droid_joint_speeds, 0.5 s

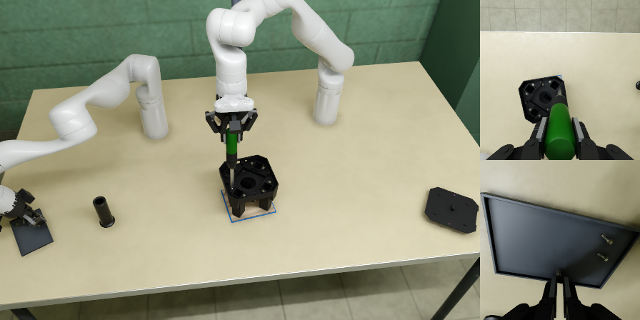R joints -20 74 65 62 125 -96 -156, 452 -683 34, -22 28 -93, -77 -64 0, 7. L joints 63 44 57 45 -37 103 -26, 478 -76 346, 1 -2 -100, 0 -100 2, 31. Camera 1292 -143 1121, -68 7 -73, 12 99 -1

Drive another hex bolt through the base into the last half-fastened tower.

[0.00, 0.01, -0.01, -0.01, -0.01, 0.01, 0.00, 0.90, 0.01, 0.01, 0.00, 0.03, 0.00, -0.03, 0.01, 0.76]
